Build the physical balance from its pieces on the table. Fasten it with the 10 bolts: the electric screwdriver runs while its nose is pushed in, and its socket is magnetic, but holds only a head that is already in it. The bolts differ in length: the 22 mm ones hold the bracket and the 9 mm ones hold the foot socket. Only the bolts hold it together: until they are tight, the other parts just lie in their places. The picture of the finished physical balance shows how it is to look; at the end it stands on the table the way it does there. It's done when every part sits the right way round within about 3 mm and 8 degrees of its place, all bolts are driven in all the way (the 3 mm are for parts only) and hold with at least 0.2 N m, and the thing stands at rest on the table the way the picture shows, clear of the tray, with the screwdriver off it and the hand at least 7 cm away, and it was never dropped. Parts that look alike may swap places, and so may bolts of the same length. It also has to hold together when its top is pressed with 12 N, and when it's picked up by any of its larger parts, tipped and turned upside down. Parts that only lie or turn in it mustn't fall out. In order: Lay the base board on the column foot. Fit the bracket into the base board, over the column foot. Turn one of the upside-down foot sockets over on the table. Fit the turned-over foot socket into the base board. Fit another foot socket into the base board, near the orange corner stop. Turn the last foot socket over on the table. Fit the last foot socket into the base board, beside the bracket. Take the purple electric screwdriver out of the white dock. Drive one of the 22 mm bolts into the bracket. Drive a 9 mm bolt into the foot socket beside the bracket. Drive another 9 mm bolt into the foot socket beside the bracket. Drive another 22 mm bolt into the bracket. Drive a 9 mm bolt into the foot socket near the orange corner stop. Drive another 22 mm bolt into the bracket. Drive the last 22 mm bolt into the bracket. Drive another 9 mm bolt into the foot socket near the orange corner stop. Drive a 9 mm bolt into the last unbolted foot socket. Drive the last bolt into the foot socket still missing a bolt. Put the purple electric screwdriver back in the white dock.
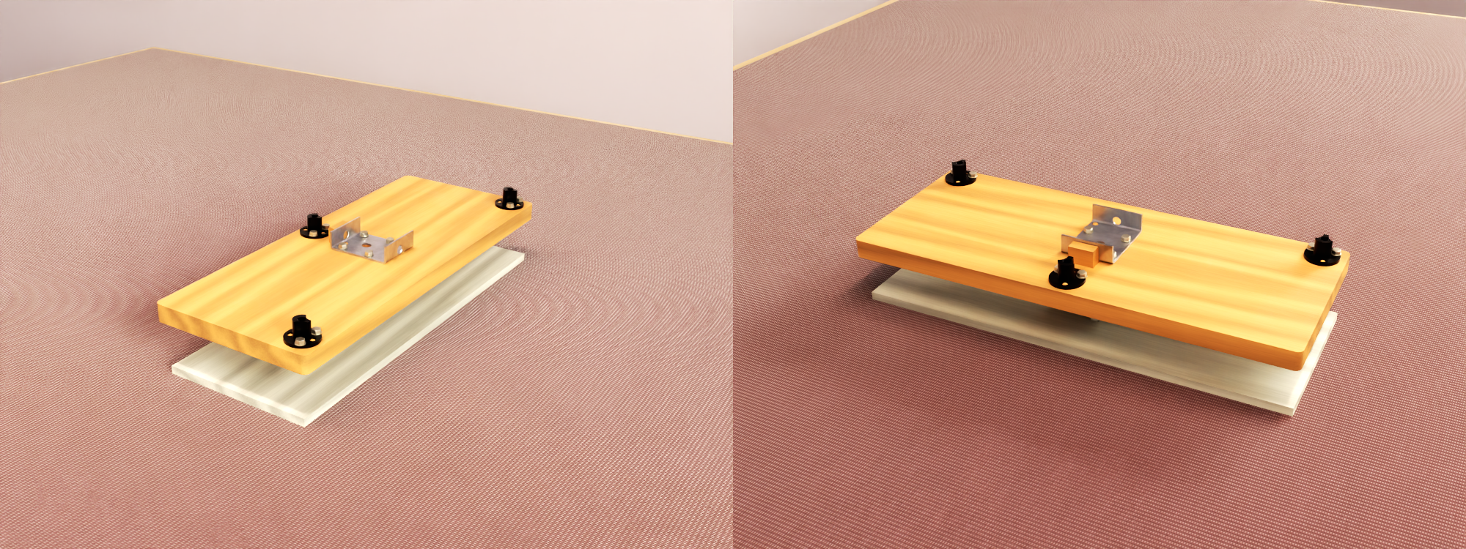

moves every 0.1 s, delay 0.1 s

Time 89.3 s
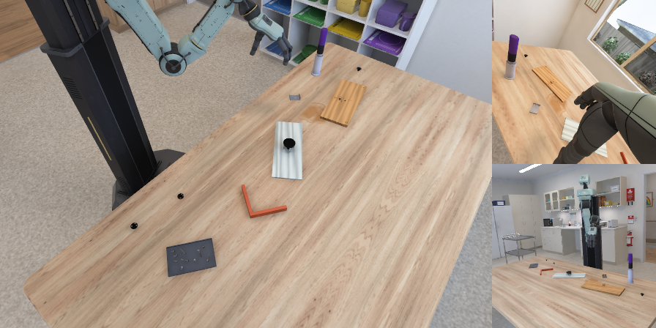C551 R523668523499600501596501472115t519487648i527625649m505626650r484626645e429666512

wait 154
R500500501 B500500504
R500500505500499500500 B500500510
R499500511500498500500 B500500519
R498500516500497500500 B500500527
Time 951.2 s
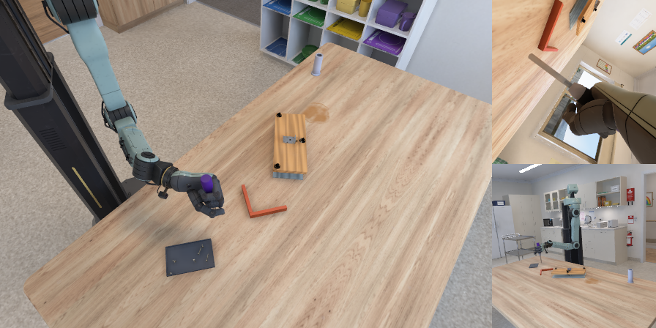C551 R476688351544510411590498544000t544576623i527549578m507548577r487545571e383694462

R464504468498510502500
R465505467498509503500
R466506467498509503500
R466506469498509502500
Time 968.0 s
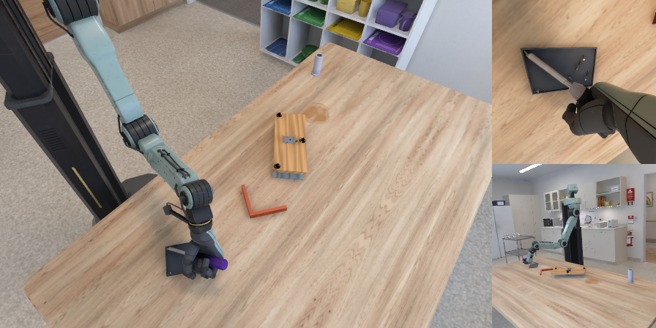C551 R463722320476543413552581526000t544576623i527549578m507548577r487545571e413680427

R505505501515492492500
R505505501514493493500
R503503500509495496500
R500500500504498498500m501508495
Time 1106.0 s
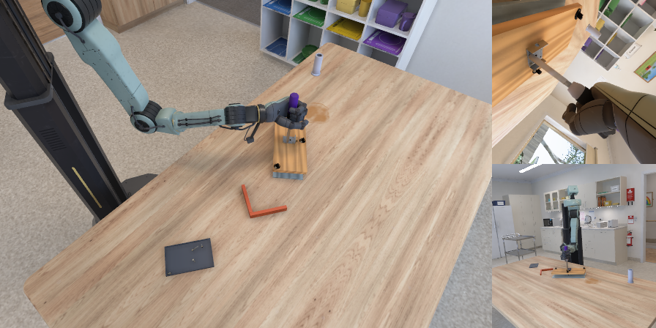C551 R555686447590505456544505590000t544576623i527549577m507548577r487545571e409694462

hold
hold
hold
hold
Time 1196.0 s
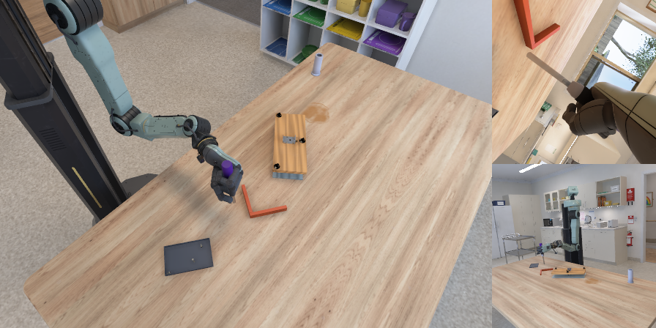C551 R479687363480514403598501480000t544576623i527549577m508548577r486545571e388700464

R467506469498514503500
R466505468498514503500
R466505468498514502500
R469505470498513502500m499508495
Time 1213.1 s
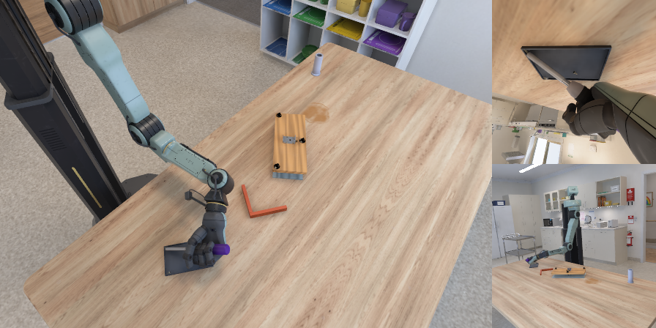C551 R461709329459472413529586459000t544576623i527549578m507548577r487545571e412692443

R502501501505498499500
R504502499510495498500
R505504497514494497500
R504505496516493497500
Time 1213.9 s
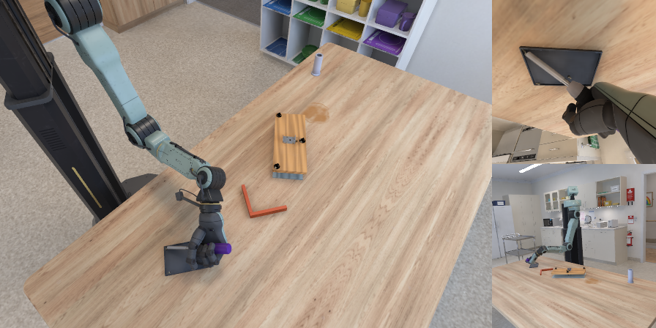C551 R466714327474504404540592494000t544576623i527549578m507548577r487545571e410692440

R504506499516492496500m500508495r499502497
R504506499516492496500
R504506499516492496500
R504505499516492496500
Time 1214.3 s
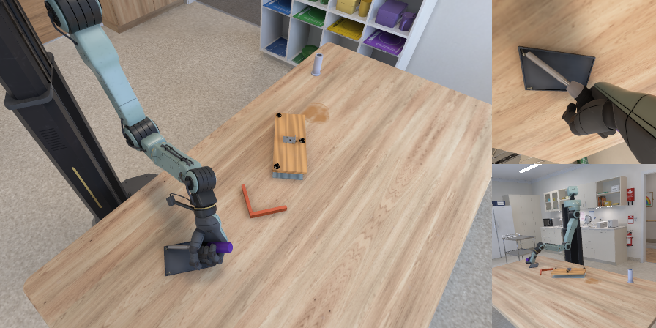C551 R469718327487528405544588520000t544576623i527549578m507548577r486545571e410690435

R504506500517493496500
R504506501517493496500
R504506502516492496500i501507492r500502497
R505505502516492496500
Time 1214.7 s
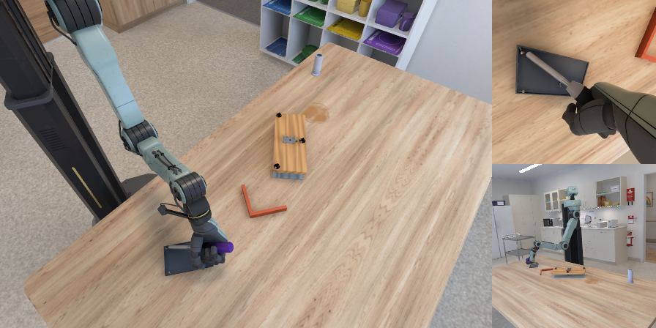C551 R471722327501550413545578545000t544576623i527549578m507548577r486545571e410687428

R503503502511495498500
R501501500505498499500
hold
hold
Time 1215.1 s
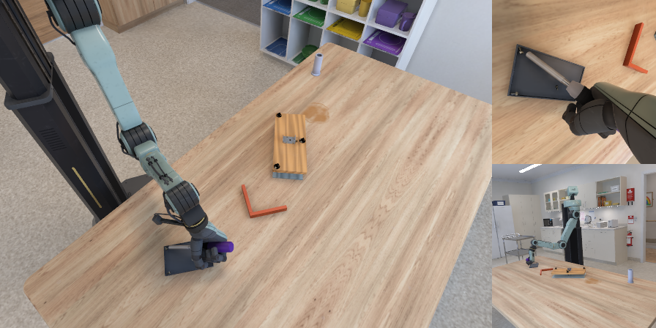C551 R473724328508560420543570557000t544576623i527549577m507548577r486545571e411685424

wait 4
Rr501502497
Rm501508496
hold
hold
hold
Rr499502498
Rm499508495
Ri500507493
hold
hold
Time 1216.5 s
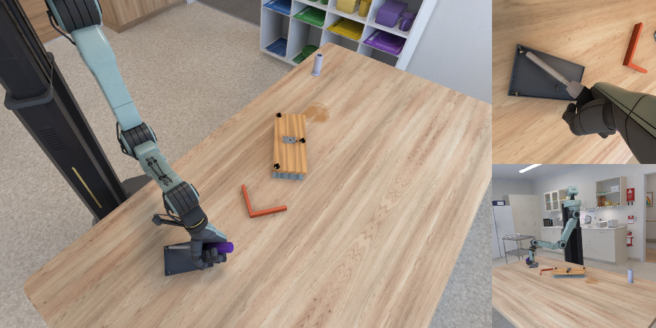C551 R473724328508560420544570557000t544576623i527549578m507548577r487545571e411685424

hold
Rr500501497
hold
hold
hold
hold
hold
hold
hold
Ri501507493
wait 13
R498499498501502501500
R492500491501509501500
R487502485501514500500
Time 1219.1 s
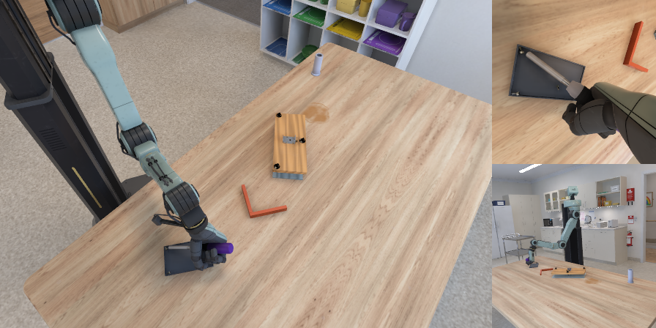C551 R471724326502560420546570554000t544576623i527549578m507548577r487545571e412685423

R484503483501516500500
R483501483500516500500m501508495
R483500483500516500500
R482502485501516500500
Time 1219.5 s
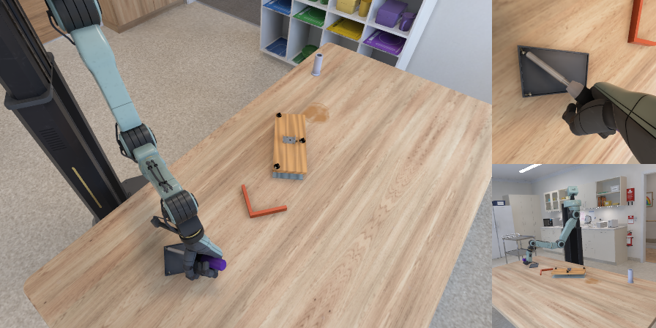C551 R463725318483560422558570541000t544576623i527549578m508548577r487545571e412682419

R481502487501516500500m500508495
R480501488500516500500
R480501490500516500500
R482501492500514500500r501502497
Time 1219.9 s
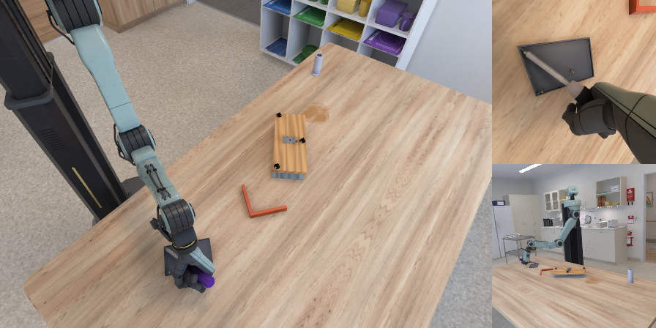C551 R454726313464560429566570526000t544576623i527549577m507548577r487545571e413680415

R489501497500508500500
R495501501m499508495
R498500503r500502497
R497499503498501501500
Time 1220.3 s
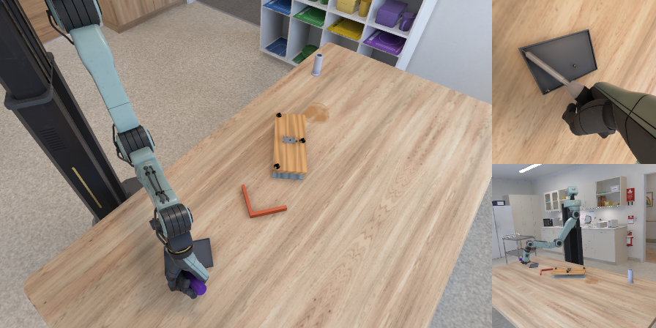C551 R450727312458560432568571521000t544576623i527549577m507548577r487545571e412679414

R495497503495504505500
R495494501491506509500r499502497
R495493502490507511500
R496492503489507512500
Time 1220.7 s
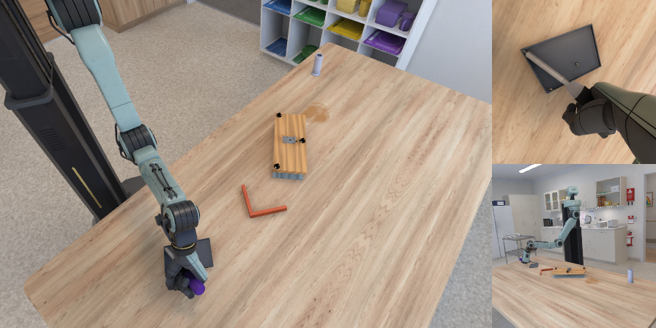C551 R447724312446547431560580508000t544576623i527549578m507548577r487545571e415680417

R496492503489507512500
R496492503490507512500
R497493504489507512500
R497493504489507512500
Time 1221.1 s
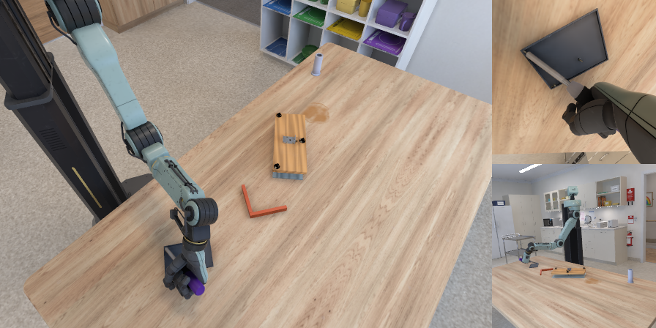C551 R445720313431525432544589488000t544576623i527549577m507548577r486545571e420679419

R498493505490507511500
R498493505490507511500r500501497
R498493505490507512500m501508496
R499492506489507512500
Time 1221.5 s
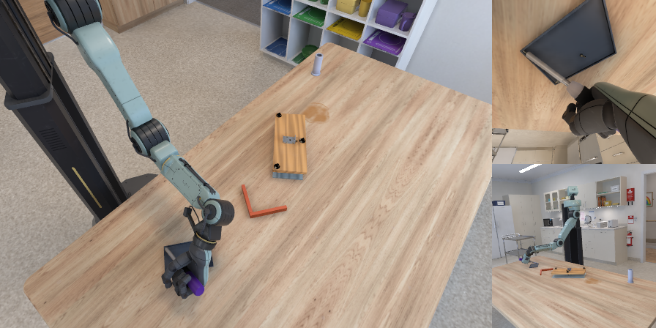C551 R443716315421502439525592471000t544576623i527549577m507548577r486545571e426675418

R499493506489507512500e516490495
R500494506490507511500
R500495505492505509500
R500496504494504506500
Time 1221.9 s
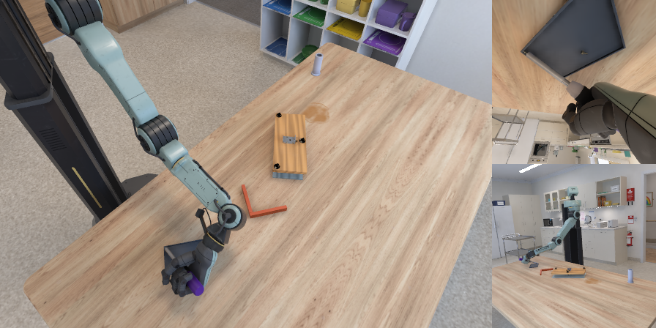C551 R443712317416481449506590456000t544576623i527549577m507548577r486545571e434668414

R500497504495504506500m500508495
R499497505495502505500
R498496505
R497497504
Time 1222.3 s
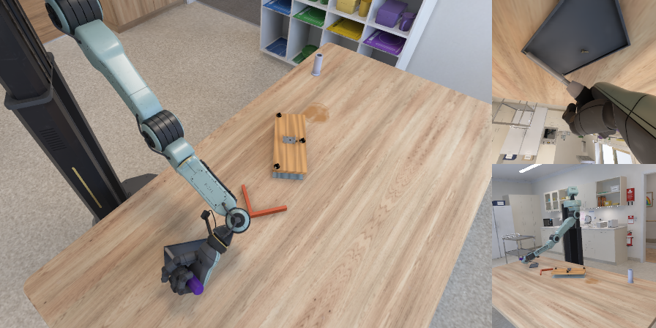C551 R443709318416472454499587450000t544576623i527549577m507548577r487545570e438663412

R499498502m499508495
R501500500503499500500
R501502497506496497500r500502498
R501502495507494493500
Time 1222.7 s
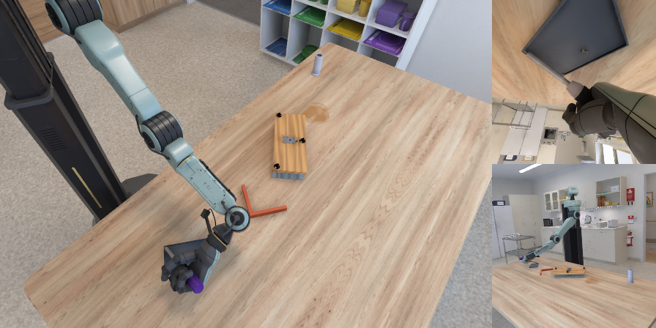C551 R443710318416476452502588452000t544576623i527549578m507548577r487545570e435666414

R501503495509493490500
R501504494510492489500i501507492
R501506494510492488500
R501506494511492488500m500508496
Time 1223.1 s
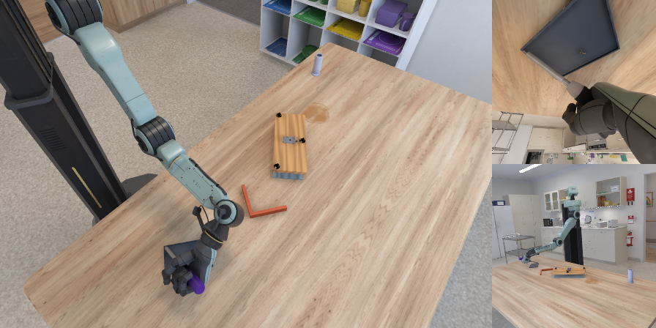C551 R444713315420497440521592466000t544576623i527549577m507548577r487545571e427675418

R502506495511492488500
R501507496510492488500
R502507496510492488500
R503507496511493487500
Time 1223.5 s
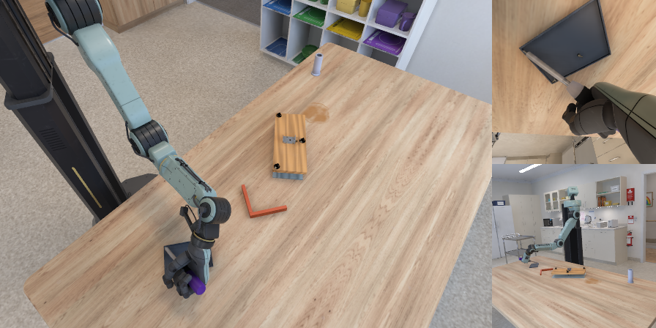C551 R446718313429520432540590485000t544576623i527549577m507548577r487545571e421679419

R504506496511493487500
R504506497511492488500
R504506498511492488500i501507493
R504506498510492487500
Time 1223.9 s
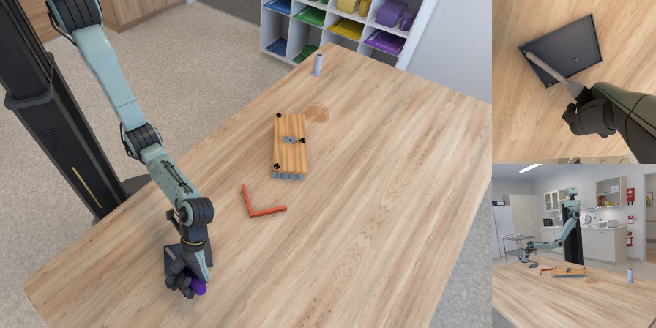C551 R448721312443543430557582505000t544576623i527549577m507548577r487545571e417680417

R505506499511492487500
R505506499510493488500
R503503499506496492500
R500501500503499497500
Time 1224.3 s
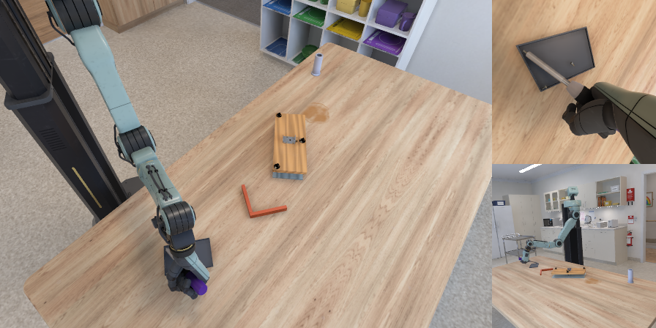C551 R451725311458559431568571520000t544576623i527549577m507548577r487545571e413679414

hold
hold
hold
Ri500507493m501508495
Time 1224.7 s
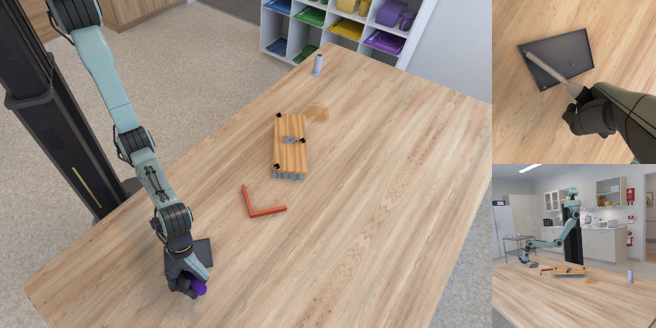C551 R451725311458560432568571521000t544576623i527549577m507548577r487545571e413679414

hold
hold
Rm500508495
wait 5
Rm499508495
hold
hold
hold
hold
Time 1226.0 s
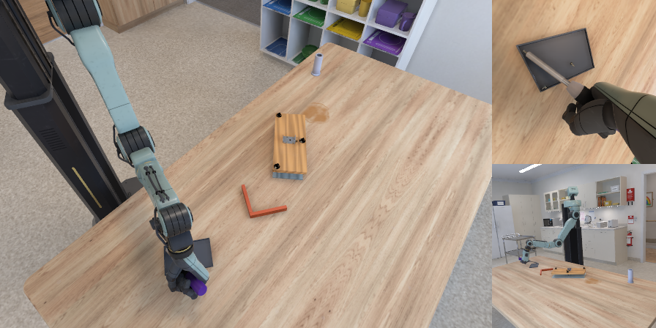C551 R451725311458560432568571521000t544576623i527549577m507548577r487545571e413679414

Ri501507493m500508495
Rr500502497
hold
hold
hold
hold
hold
Rr500501497
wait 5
Rm501508495
hold
hold
hold
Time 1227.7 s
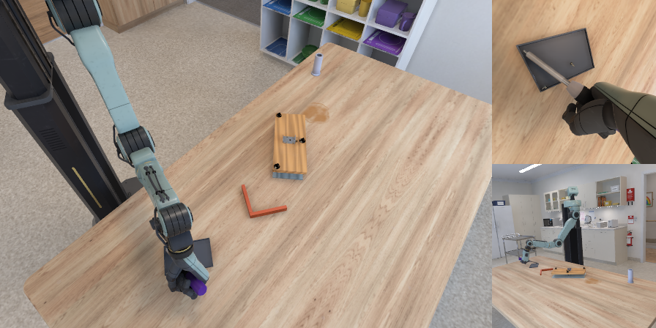C551 R451725311458560432568571521000t544576623i527549577m508548577r487545570e413679414

hold
hold
Rm499508496
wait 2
R501498501
R506492505500498498500r500502498
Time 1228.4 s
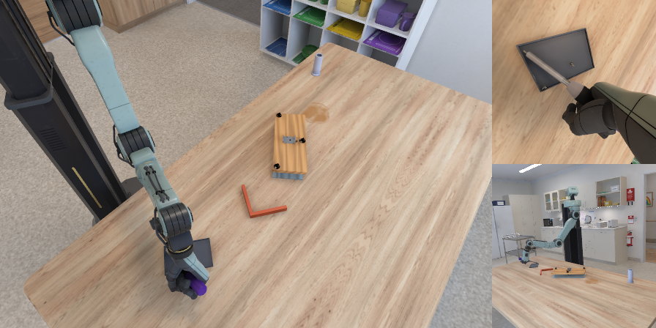C551 R451725311458560432568571521000t544576623i527549577m507548577r487545570e413679414

R512485510499497496500
R518483516499496494500
R522484521499494493500
R527484525498493492500m500508495
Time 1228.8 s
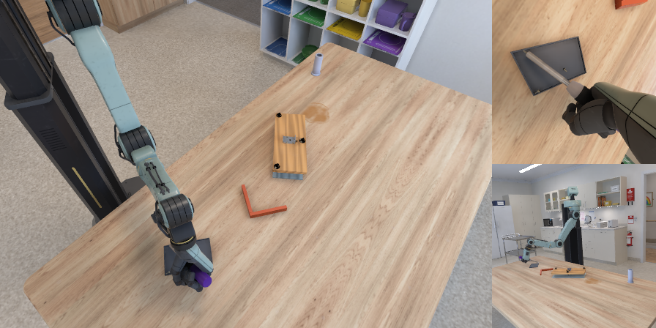C551 R458719316466561428571566523000t544576623i527549578m507548577r487545571e413682418

R531484528497492492500
R532483530497492491500
R531483531497492490500
R530484531497491490500
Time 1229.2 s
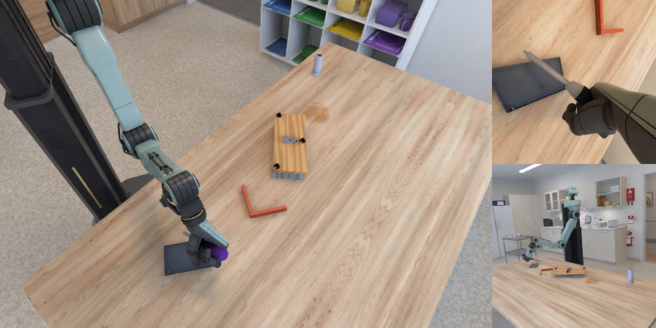C551 R472712329483561422576558529000t544576623i527549577m507548577r487545571e412687427

R531485531497491490500r499502497
R531485531497492490500
R530485532497491491500
R528485533497491491500
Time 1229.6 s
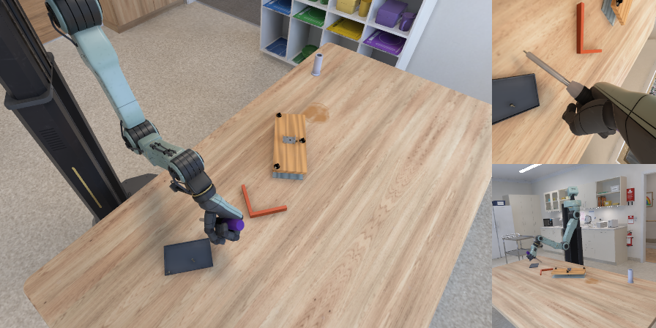C551 R486705343503557418580548536000t544576623i527549577m507548577r486545571e411691435

R528485532497491490500
R527485533497491490500
R526484533497491490500
R525485533497491490500r500501497
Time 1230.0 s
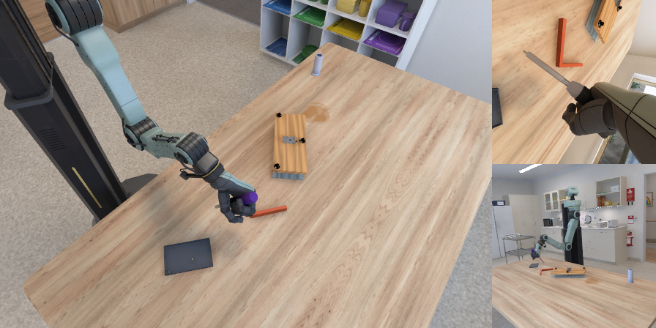C551 R499698357522551417581539545000t544576623i527549577m507548577r486545571e408694442

R526485533497490490500
R525485534497490490500
R523483534497491489500r501502497
R523484535497490489500
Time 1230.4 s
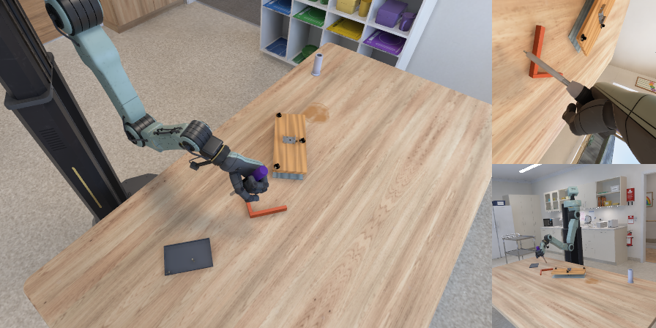C551 R511691372540542419579529554000t544576623i527549577m507548577r486545571e406696449

R524484536497490490500
R524484536497490490500
R523484536497490489500
R522485535497490489500
